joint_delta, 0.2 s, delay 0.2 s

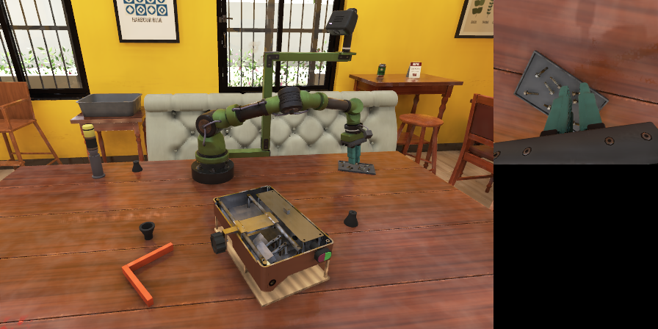R joints -59 67 63 67 -90 83 -106, 32 577 53, 7 15 -99, 35 -93 -12, 14. Camera 1075 -5 535, -90 12 -42, 13 99 1

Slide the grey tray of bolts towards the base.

R497499491492499487160500
